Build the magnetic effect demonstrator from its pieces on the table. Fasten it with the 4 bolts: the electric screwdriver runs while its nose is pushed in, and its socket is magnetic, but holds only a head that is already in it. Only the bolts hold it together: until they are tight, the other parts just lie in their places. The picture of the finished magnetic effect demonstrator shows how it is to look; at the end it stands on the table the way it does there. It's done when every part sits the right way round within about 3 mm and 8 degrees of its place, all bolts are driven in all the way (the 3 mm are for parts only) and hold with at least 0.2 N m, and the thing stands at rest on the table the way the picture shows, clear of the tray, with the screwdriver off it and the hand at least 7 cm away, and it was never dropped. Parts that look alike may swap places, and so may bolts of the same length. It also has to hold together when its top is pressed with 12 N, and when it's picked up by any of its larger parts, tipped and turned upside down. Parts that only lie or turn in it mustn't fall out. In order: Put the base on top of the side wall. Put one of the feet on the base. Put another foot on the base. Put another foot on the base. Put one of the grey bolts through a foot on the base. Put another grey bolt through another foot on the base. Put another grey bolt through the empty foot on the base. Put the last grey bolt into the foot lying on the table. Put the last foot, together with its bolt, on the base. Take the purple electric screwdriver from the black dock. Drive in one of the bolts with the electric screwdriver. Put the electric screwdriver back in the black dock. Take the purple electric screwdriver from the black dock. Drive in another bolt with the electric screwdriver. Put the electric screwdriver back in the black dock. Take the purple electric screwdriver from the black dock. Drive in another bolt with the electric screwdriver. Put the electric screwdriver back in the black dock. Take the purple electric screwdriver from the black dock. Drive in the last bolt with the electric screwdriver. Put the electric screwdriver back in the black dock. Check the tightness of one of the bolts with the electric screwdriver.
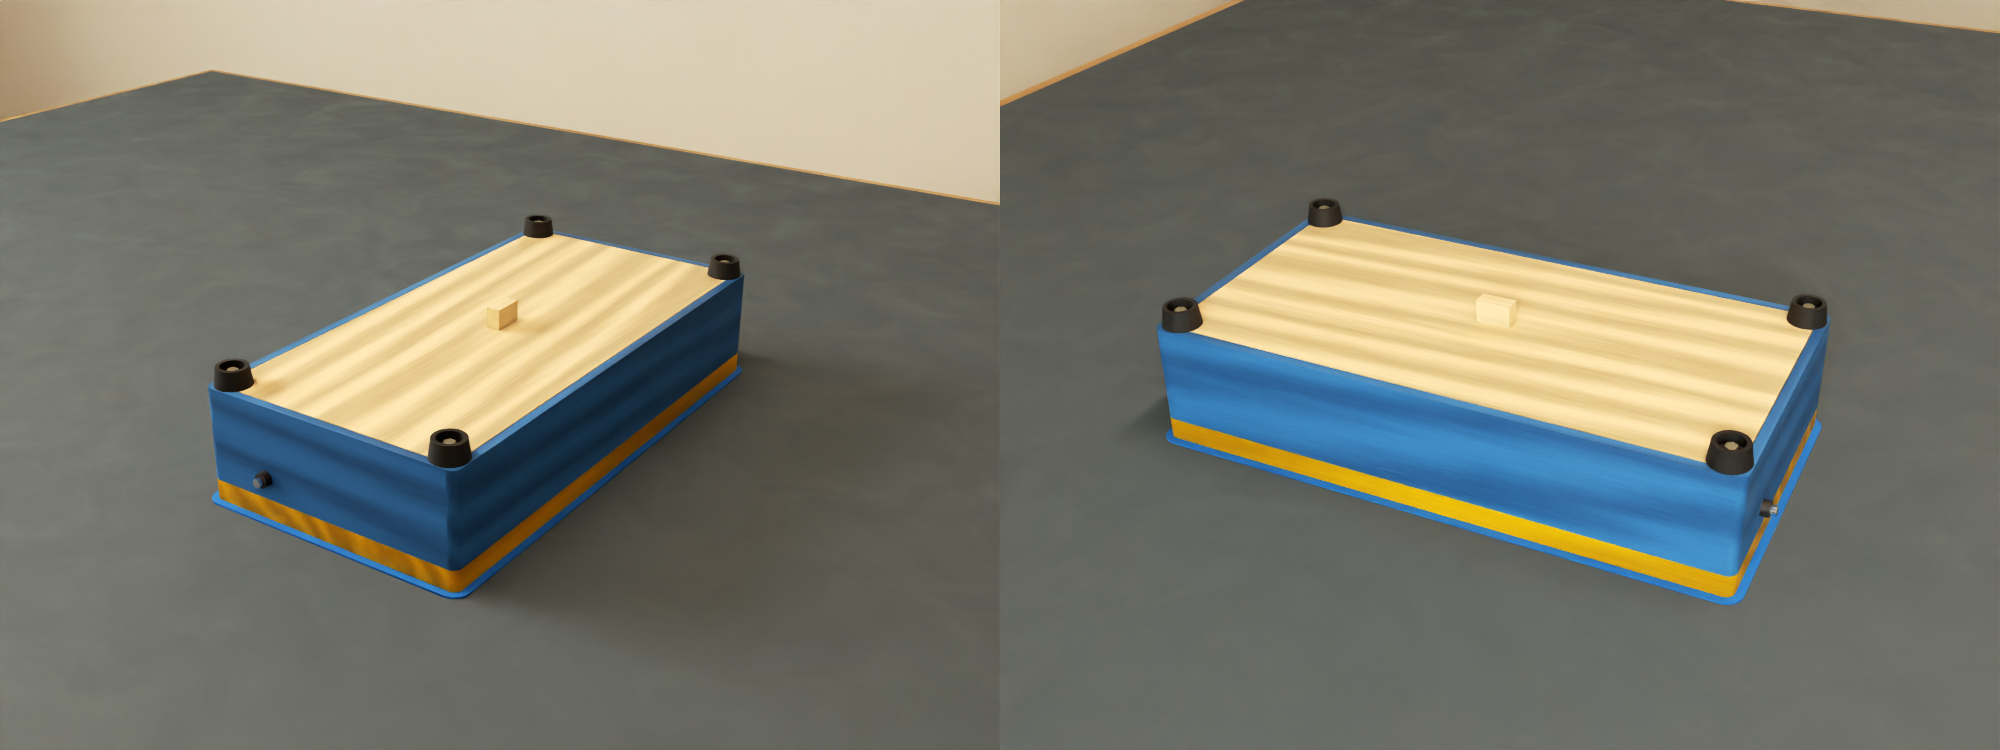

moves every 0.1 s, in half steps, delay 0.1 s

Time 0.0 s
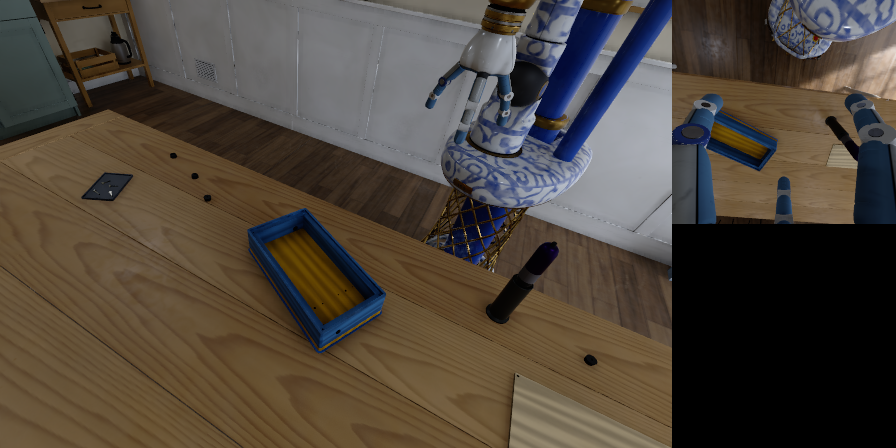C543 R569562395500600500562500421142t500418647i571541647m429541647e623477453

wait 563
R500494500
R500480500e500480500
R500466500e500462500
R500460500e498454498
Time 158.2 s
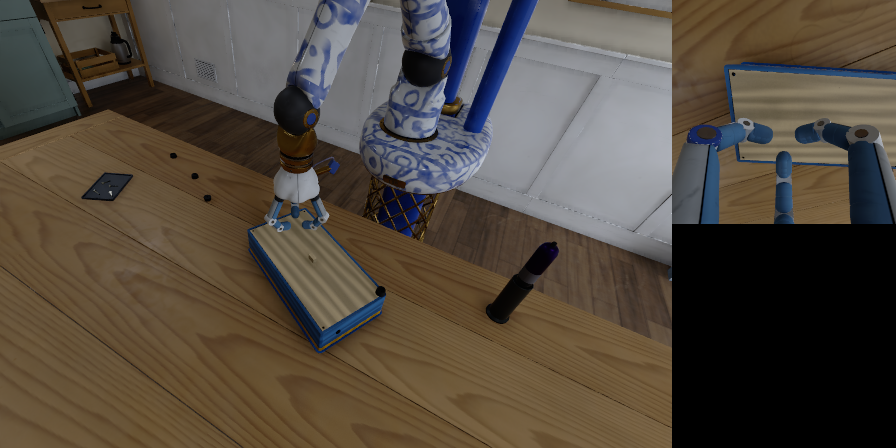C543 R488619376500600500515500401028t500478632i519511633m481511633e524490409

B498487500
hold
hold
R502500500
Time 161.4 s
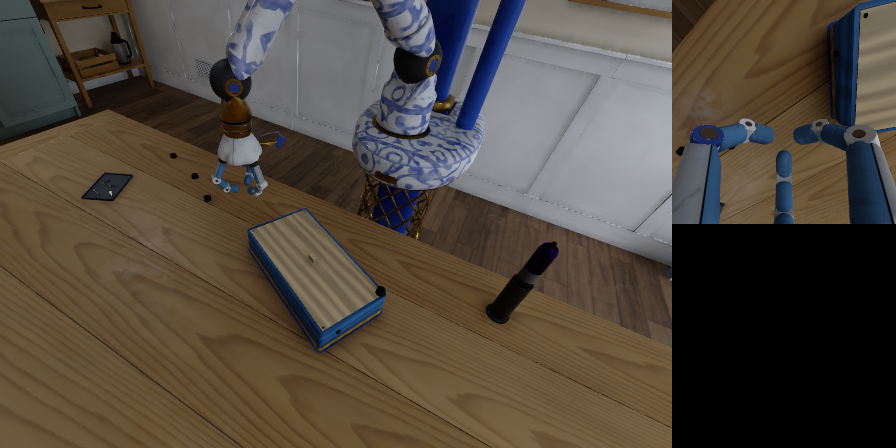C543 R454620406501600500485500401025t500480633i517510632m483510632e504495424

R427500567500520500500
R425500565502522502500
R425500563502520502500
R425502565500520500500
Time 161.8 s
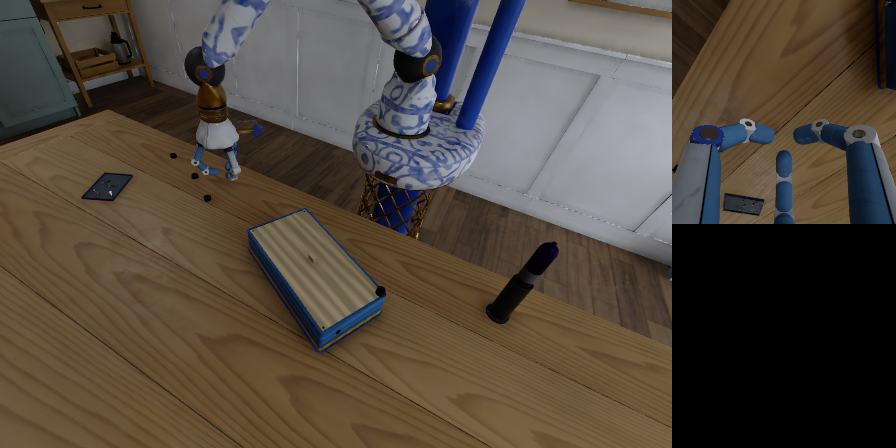C543 R439620420501600500470501405025t500480633i517510632m483510632e496500430

R425504567500520500500
R425510565500522502500
R427518561500522502500
R434532557500520502500e458558518
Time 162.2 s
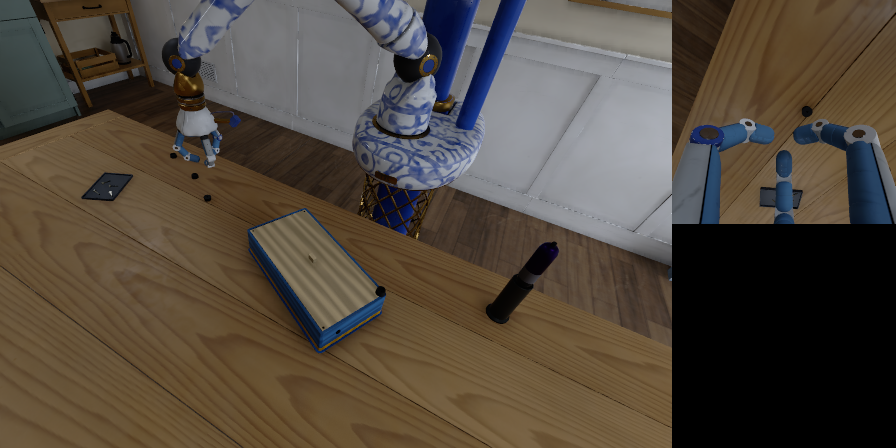C543 R423622434501600500455501410025t500480633i517510632m483510632e486509437

R441544550500520502500
R454548537500516502500
R467548529500514502500
R480538518500510502500
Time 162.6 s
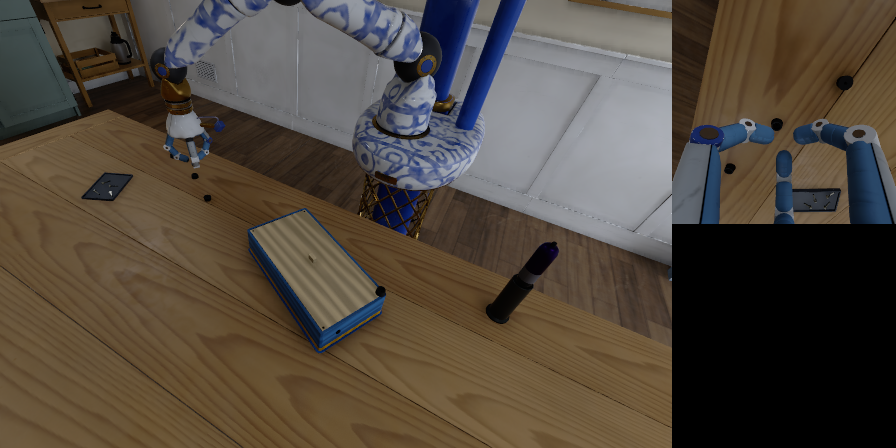C543 R413632443501600500445501417025t500480633i517510632m482510632e479522440

R487524511500506502500
R493512505
hold
hold
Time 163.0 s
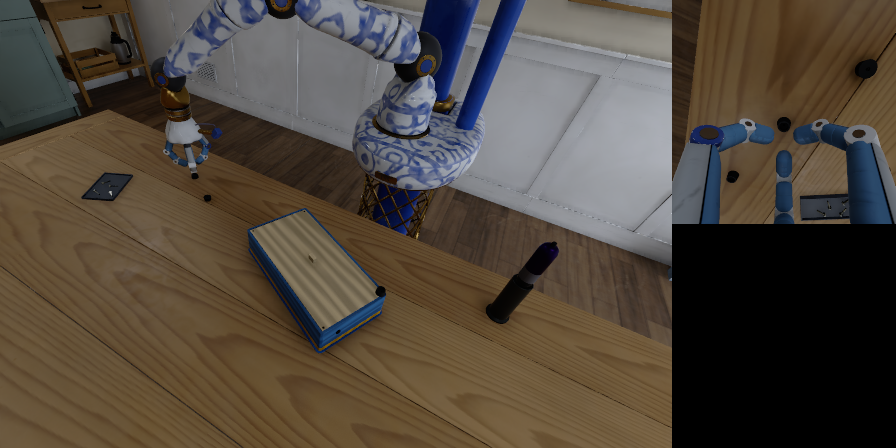C543 R411636445501600500442500418025t500480633i517510632m482510632e477525441

hold
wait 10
R500502500
R500514500
R500526500
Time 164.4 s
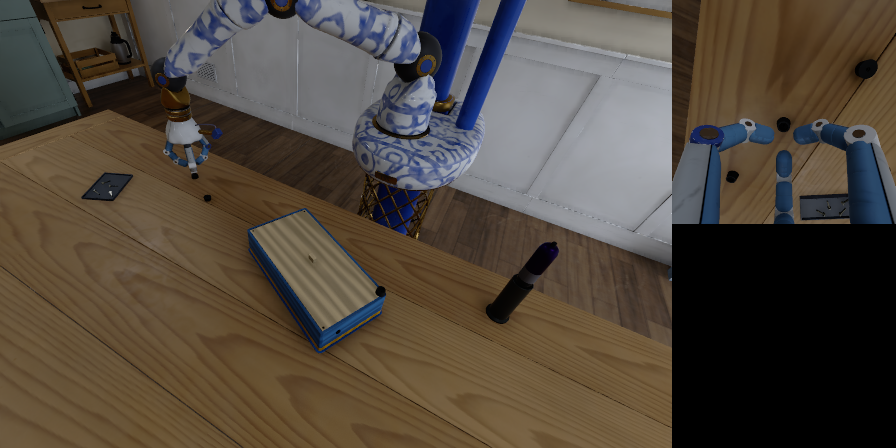C543 R411636444500600500442500418025t500480633i517510632m482510632e477526441

R498530502
R498530502
R500522500
R500516500
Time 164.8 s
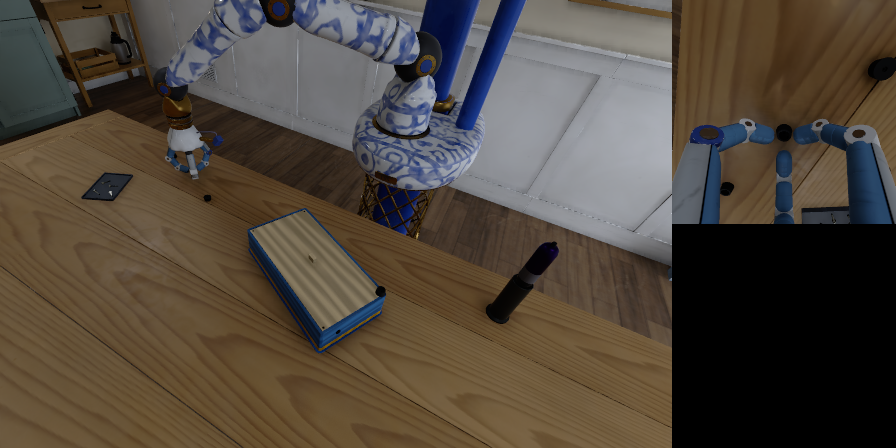C543 R411642445501600500442500418025t500480633i517510632m482510632e476530441

R500510500
R500508500
hold
hold
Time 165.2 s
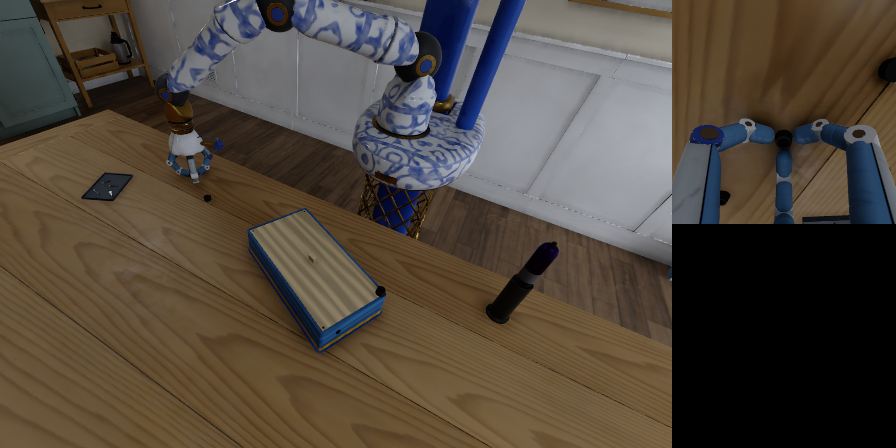C543 R411645444501600500442500418025t500480633i517510632m482510632e475532441

Rt500502500i499500500m501500500
Rt500506500i496498500m504498500
hold
Rt500505500i496497500m504497500
Rt500504500i496497500m504497500
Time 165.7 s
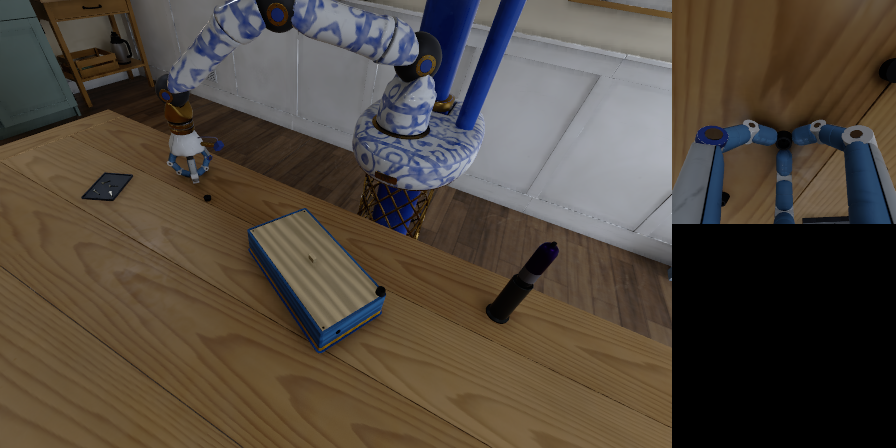C543 R411645444500600500442500418017t500485633i514509633m486509632e475532441

Rt500499500i500499500m504497500
Rt500500499i498499499m501499499
Rt500502497i495498496m504498496
Rt500504497i494497496m504498496
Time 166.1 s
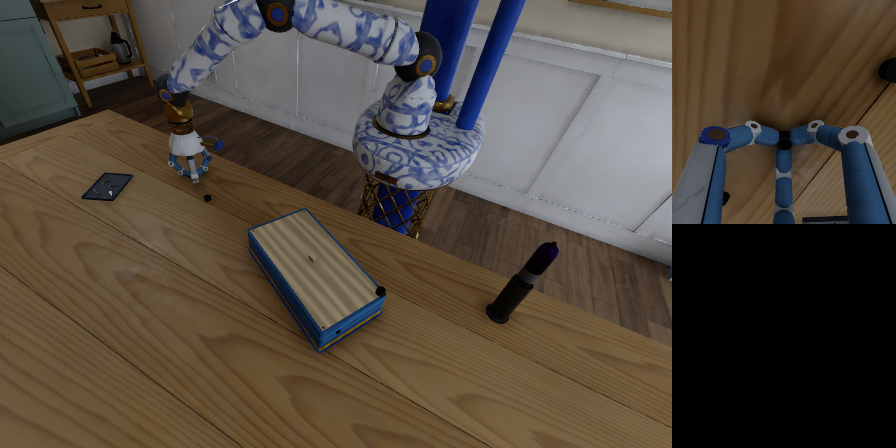C543 R411644444500600500442500418015t500485633i514508633m487507633e475532441

Rt500505498m505498497
Rt500504498
R500500500
hold
